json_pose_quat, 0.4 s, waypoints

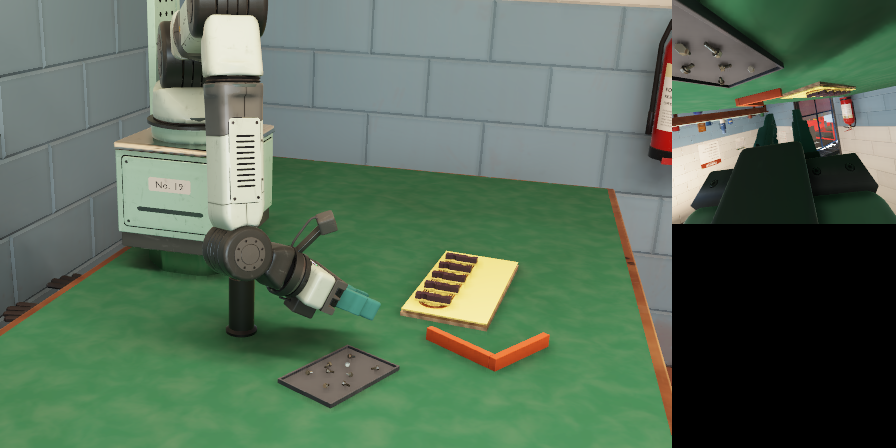R 369 -289 74, 66 58 -48, -66 75 0, 25. Camera 577 -1385 552, -21 93 -31, 97 24 4
{"arm": {"position": [0.369, -0.289, 0.074], "rotation": [0.476, -0.302, 0.807, 0.179], "gripper": 0.025}}

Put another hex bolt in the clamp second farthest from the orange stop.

{"arm": {"position": [0.355, -0.330, 0.036], "rotation": [0.515, -0.272, 0.794, 0.176]}}
